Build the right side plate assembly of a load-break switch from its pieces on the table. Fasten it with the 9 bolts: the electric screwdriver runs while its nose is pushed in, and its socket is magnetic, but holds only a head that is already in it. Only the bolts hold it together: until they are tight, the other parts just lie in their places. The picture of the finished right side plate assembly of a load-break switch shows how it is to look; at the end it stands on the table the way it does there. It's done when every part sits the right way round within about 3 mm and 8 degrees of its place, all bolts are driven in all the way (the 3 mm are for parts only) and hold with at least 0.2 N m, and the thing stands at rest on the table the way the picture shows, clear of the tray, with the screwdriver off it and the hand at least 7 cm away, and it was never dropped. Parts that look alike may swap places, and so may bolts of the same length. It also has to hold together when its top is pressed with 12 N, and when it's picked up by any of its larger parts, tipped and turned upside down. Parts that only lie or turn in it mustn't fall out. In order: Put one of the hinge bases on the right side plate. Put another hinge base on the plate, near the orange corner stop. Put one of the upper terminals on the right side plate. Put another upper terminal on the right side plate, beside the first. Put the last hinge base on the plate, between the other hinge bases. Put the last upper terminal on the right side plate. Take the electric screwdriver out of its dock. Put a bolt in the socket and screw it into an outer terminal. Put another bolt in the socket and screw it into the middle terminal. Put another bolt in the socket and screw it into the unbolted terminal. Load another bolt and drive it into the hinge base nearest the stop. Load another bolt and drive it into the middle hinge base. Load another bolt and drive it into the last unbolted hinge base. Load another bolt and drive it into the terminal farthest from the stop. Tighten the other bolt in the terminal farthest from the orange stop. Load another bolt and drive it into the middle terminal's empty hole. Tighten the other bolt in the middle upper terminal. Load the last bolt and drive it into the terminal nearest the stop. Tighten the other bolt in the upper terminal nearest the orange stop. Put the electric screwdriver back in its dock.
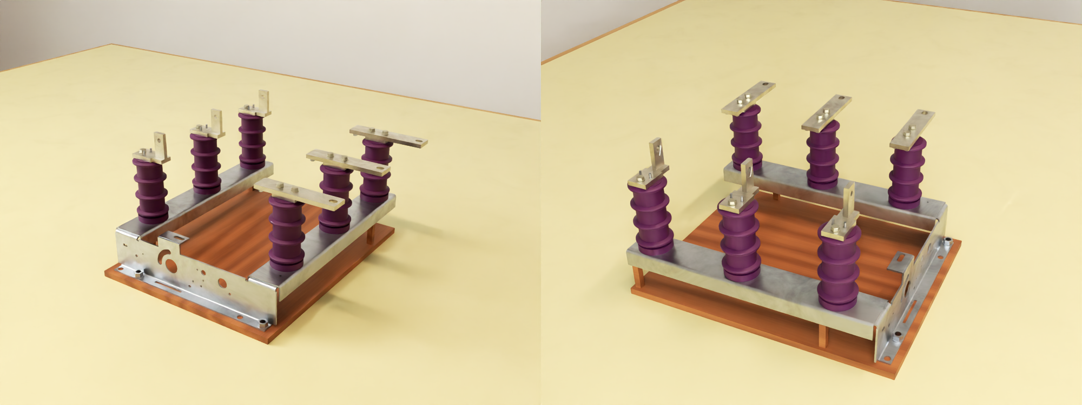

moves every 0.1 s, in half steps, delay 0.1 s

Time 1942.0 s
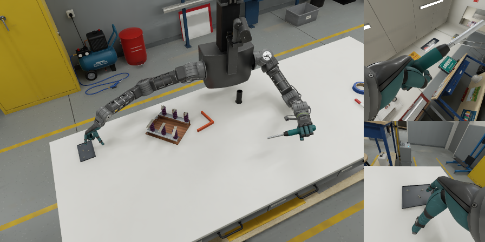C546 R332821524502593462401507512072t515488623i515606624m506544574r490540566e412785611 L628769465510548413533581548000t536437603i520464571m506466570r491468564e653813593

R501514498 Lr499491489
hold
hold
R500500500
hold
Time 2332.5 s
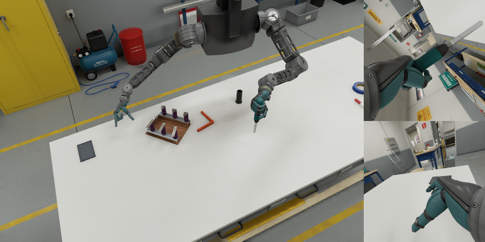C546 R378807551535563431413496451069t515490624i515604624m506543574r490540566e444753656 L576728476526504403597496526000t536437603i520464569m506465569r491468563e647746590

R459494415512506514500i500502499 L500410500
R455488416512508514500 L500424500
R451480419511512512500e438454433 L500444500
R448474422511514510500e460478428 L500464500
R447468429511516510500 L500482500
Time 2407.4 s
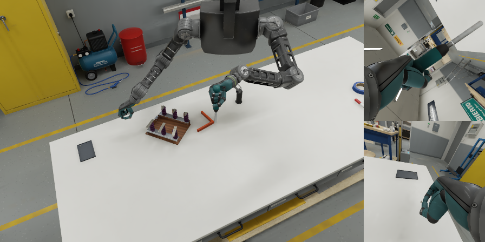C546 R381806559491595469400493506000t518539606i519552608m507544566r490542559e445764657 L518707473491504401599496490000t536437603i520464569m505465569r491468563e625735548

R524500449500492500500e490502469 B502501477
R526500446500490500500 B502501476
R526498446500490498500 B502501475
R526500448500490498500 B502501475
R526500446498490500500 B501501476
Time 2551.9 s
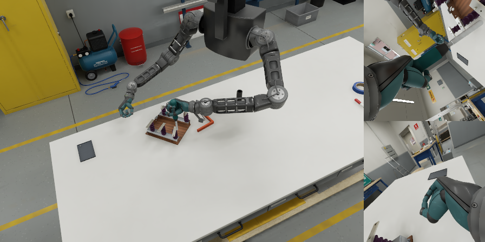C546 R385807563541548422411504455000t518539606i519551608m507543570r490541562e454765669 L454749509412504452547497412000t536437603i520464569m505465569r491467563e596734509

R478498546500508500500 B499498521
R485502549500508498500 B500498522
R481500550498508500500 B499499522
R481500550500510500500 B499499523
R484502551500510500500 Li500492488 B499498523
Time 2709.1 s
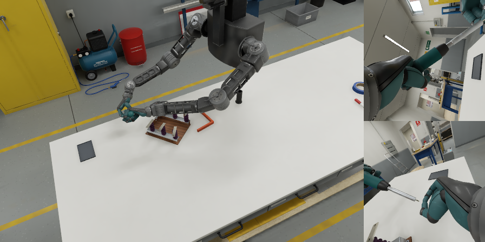C546 R384805562543552426412505453000t518539606i519550607m507544570r490540562e455769664 L392775520435537434571560464000t536437603i520464569m505465569r491467563e527747527

hold
hold
Lr500492491
hold
hold
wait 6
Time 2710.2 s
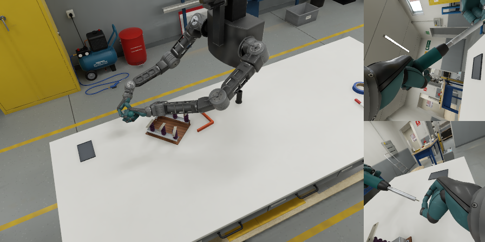C546 R384805562543552426412505453000t518539606i519550607m507544570r490540562e455769664 L392775520435537434571560464000t536437603i520464569m505465569r491468562e527747527

hold
hold
hold
hold
hold
hold
hold
Li501492487r499491491
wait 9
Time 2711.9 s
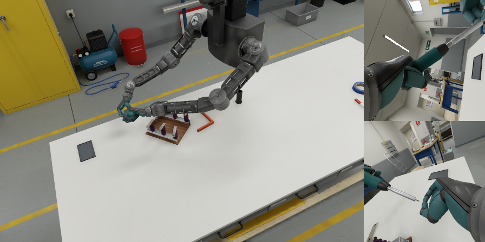C546 R384805562543552426412505453000t518539606i519550607m507544570r490540562e455769664 L392775520435537434571560464000t536437603i520464569m505465569r491467562e527747527

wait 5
Lm501488491
hold
hold
hold
Lm500489491
hold
Lm499489491
Lr499491492
hold
hold
hold
hold
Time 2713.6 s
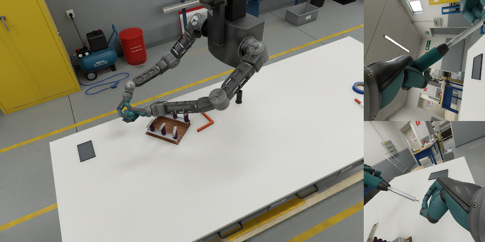C546 R384805562543552426412505453000t518539606i519550607m507544570r490540562e455769664 L392775520435537434571560464000t536437603i520464569m505465569r491467563e527747527

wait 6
Lr500492491
hold
hold
Li501492488
hold
hold
hold
hold
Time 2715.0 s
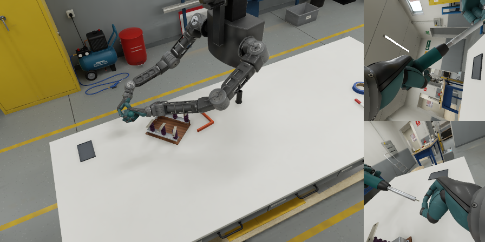C546 R384805562543552426412505453000t518539606i519550607m507544570r490540562e455769664 L392775520435537434571560464000t536437603i520464569m505465569r491467562e527747527

hold
hold
hold
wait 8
L500498498
L501494496
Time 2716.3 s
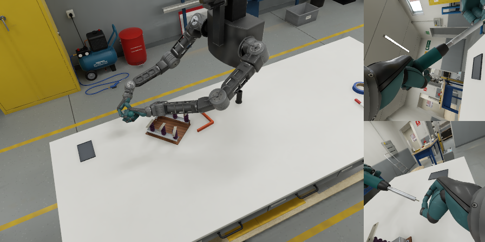C546 R384805562543552426412505453000t518539606i519550607m507544570r490540562e455769664 L392775520435537434571560464000t536437603i520464569m505465569r491467562e527747527

L506488492500502498500
L516480490497504495500
L526474489494508491500m501489491e528478454
L537470493490514486500
L545470497486518483500m500489491
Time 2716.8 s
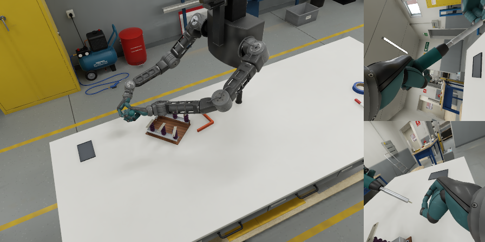C546 R384805562543552426412505453000t518539606i519550607m507544570r490540562e455769664 L395771518434537435572556459000t536437603i520464569m506465569r491468562e531745521

L552470502481522482500
L557470505479524482500r499491491
L557470507480526484500
L555472507480528486500e550440451
L555472505479530491500
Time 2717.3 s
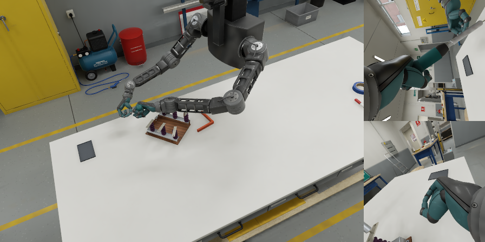C546 R384805562543552426412505453000t518539606i519550607m507544570r490540562e455769664 L409763519427536442568536436000t536437603i520464569m506465569r491468562e545733504

L554470503480530493500
L555472505478532495500
L553472506479532499500
L553474506480532503500
L553474506481532507500
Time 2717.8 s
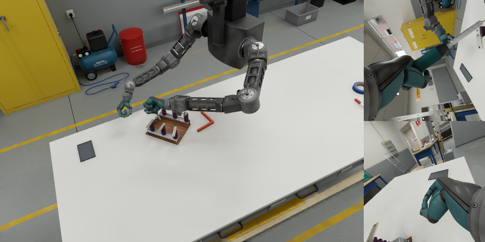C546 R384805562543552426412505453000t518539606i519550607m507544570r490540562e455770665 L424756521414529458548517414000t536437603i520464569m506465569r491468562e561724495

L552476504482532509500
L552478502482530511500
L552480502482528513500
L548484501483526514500
L539496501487522514500r499491492
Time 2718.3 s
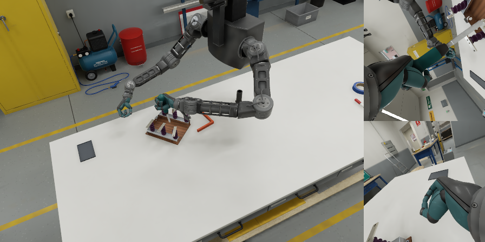C546 R384805562543552426412505453000t518539606i519550607m507544570r490540562e455770665 L438749523403514480521503402000t536437603i520464569m506465569r491468562e577737496

L529510499492518510500
L516524500496512507500
L506530501m499489491
L502526501
L500516498
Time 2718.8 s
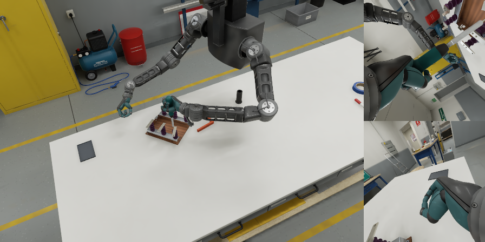C546 R384805562543552426412505453000t518539606i519550607m507544570r490540562e455770665 L445752524400504493507497400000t536437603i520464569m506465569r491467563e583746500

L500508498500500498500
hold
hold
L500498500500500498500m500489491
hold
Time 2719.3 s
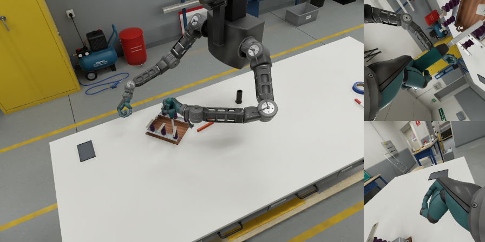C546 R384805562543552426412505453000t518539606i519550607m507544570r490540562e455770665 L445754524400504493507496400000t536437603i520464569m505465569r491467563e583747500

hold
hold
hold
Lr500492491
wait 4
Li501492487
hold
hold
hold
Lr499492491
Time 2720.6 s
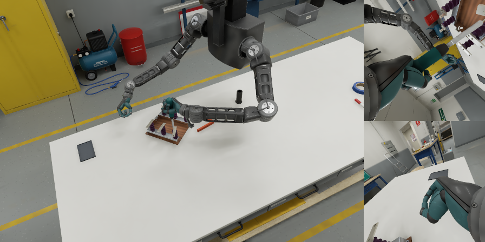C546 R384805562543552426412505453000t518539606i519550607m507544570r490540562e455770665 L445754524400504493507496400000t536437603i520464569m505465569r491467562e583747500

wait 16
Lr499491492
hold
hold
hold
hold
hold
Li502492488
Lm500489491
hold
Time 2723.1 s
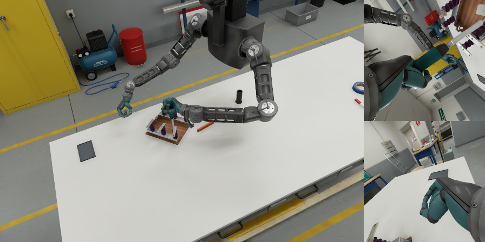C546 R384805562543552426412505453000t518539606i519550607m507544570r490540562e455770665 L445754524400504493507496400000t536437603i520464569m505465569r491467563e583747500

hold
hold
Lr500492491
hold
Li501492488
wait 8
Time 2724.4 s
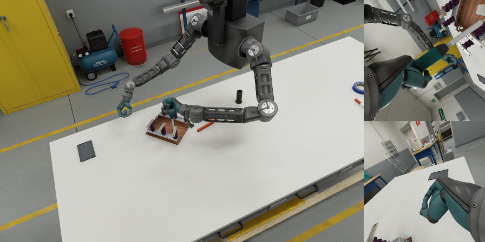C546 R384805562543552426412505453000t518539606i519550607m507544570r490540562e455770665 L445754524400504493507496400000t536437603i520464569m506465569r491468562e583747500

hold
hold
hold
Li500492487r499491492
hold
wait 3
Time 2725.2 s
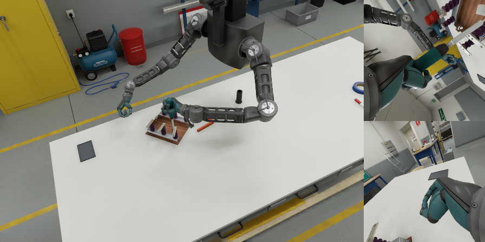C546 R384805562543552426412505453000t518539606i519550607m507544570r490540562e455770665 L445754524400504493507496400000t536437603i519464569m506465569r491467563e583747500

hold
hold
Li501492487
hold
hold
hold
hold
Lr499492491
hold
hold
Li502492488
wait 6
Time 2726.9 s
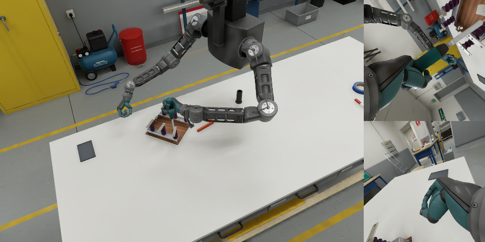C546 R384805562543552426412505453000t518539606i519550607m507544570r490540562e455770665 L445754524400504493507496400000t536437603i520464569m506465569r491468562e583747500

hold
hold
Li501492487
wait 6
Lm499488492r500491492
hold
hold
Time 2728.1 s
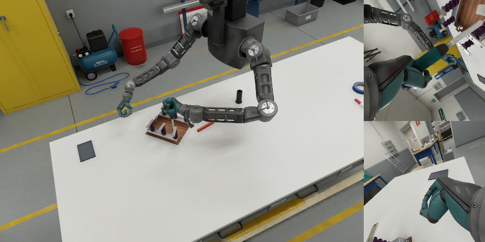C546 R384805562543552426412505453000t518539606i519550607m507544570r490540562e455770665 L445754524400504493507496400000t536437603i520464569m505465569r491467562e583747500

hold
Lm500489491
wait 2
L500502500r499492491
L501506498
L503508497i500492488
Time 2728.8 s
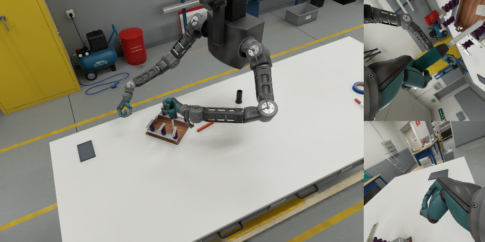C546 R384805562543552426412505453000t518539606i519550607m507544570r490540562e455770665 L445754524400504493507496400000t536437603i520464569m505465569r491467562e583747500

L503508497
L503508497
L502508500
L500506500
L498504500
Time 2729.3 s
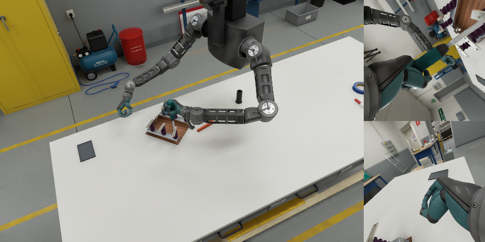C546 R384805562543552426412505453000t518539606i519550607m507544570r490540562e455770665 L446757524400504493507496400000t535437603i519464569m505465569r491467562e584748501

L496502499i501492488
L496500499
hold
L502498500
L504500499m500489491
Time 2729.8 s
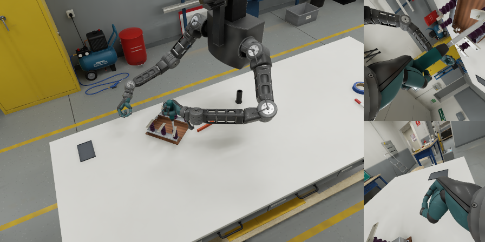C546 R384805562543552426412505453000t518539606i519550607m507544570r490540562e455770665 L445757524400504493507496400000t536437603i520464569m505465569r491467562e583749501

L504500499
hold
L500498498i502492488
L495498497
L496500499
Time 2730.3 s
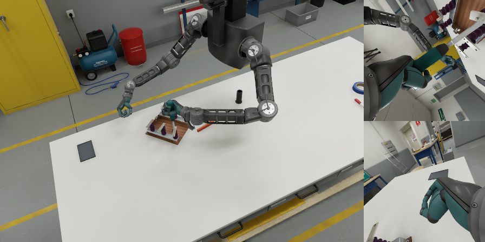C546 R384805562543552426412505453000t518539606i519550607m507544570r490540562e455770665 L446758523400504493507496400000t536437603i520464569m506465569r491467562e584749501

L499500502
L501498506
L501498504
L500500498
L501500494
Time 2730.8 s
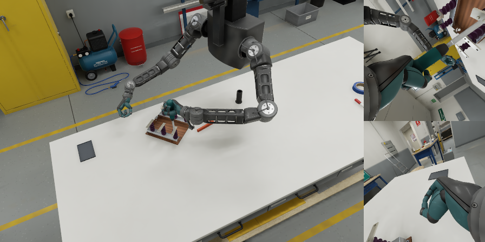C546 R384805562543552426412505453000t518539606i519550607m507544570r490540562e455770665 L445757524400504493507496400000t536437603i520464569m506465569r491468562e584749501

L501500494i501492487
hold
L500500500
L501498504
hold
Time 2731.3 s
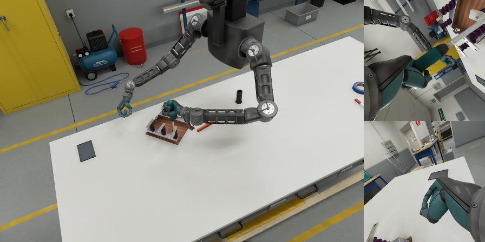C546 R384805562543552426412505453000t518539606i519550607m507544570r490540562e455770665 L445758523400504493507496400000t536437603i520464569m506465569r491468562e584749501

L497498503
L494500499
hold
L501500496
hold
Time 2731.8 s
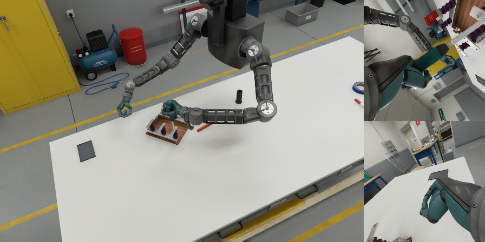C546 R384805562543552426412505453000t518539606i519550607m507544570r490540562e455770665 L445758524400504493507496400000t536437603i520464569m506465569r491468562e583749501

L504500499r500491491
hold
hold
hold
hold
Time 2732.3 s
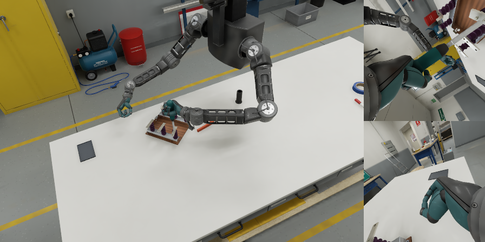C546 R384805562543552426412505453000t518539606i519550607m507544570r490540562e455770665 L445758524400504493507496400000t536437603i520464569m506465569r491467562e584749501

L500500500
Li500492487
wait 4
Lm499489491
Lr499491492
Li501492488
hold
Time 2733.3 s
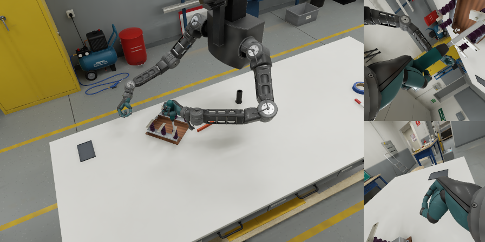C546 R384805562543552426412505453000t518539606i519550607m507544570r490540562e455770665 L445758524400504493507496400000t536437603i519464569m505465569r491467562e584749501

hold
hold
Lm500489491
Lr499492491
hold
hold
hold
Li502492487
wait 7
Lm500489491
Li501492488
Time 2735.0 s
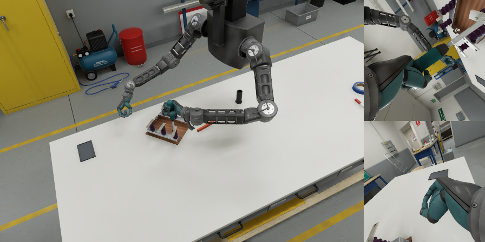C546 R384805562543552426412505453000t518539606i519550607m507544570r490540562e455770665 L445758524400504493507496400000t536437603i520464569m505465569r491468562e584749501

hold
hold
hold
hold
hold
Lr500491491
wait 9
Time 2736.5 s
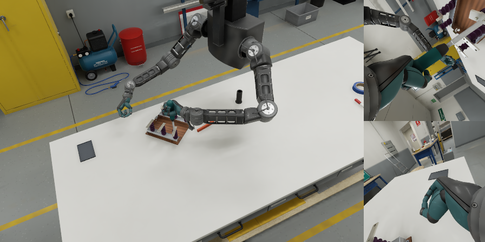C546 R384805562543552426412505453000t518539606i519550607m507544570r490540562e455770665 L445758524400504493507496400000t536437603i520464569m506465569r491467562e584749501

hold
hold
hold
hold
Lr499491492
Li500492487
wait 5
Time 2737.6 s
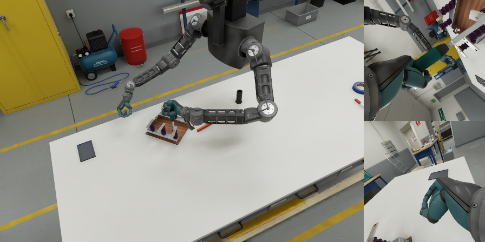C546 R384805562543552426412505453000t518539606i519550607m507544570r490540562e455770665 L445758524400504493507496400000t536437603i519464569m506465569r491467563e584749501

Li501492488
Lr499492491
hold
hold
hold
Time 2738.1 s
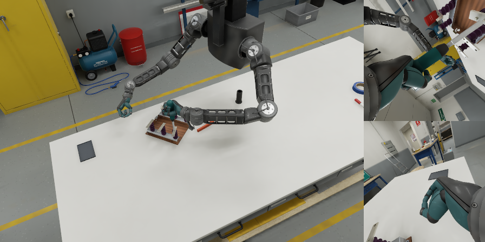C546 R384805562543552426412505453000t518539606i519550607m507544570r490540562e455770665 L445758524400504493507496400000t536437603i520464569m506465569r491467562e584749501

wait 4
Li502492488
hold
hold
hold
L498498500
hold
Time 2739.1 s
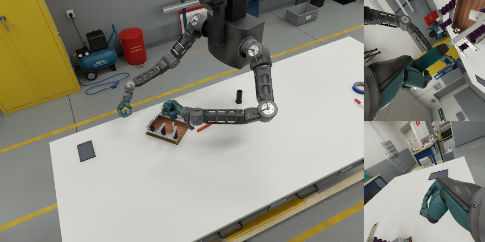C546 R384805562543552426412505453000t518539606i519550607m507544570r490540562e455770665 L445758524400504493507496400000t536437603i520464569m506465569r491468562e584749501

L496498501
hold
L496498501
Li501492487
L498502500
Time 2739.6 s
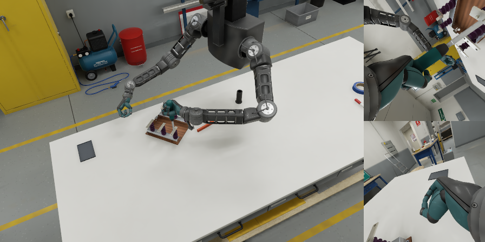C546 R384805562543552426412505453000t518539606i519550607m507544570r490540562e455770665 L445758524400504493507496400000t536437603i520464569m506465569r491468562e583749501

hold
L500502500
L500502498
hold
L500500500r500491492
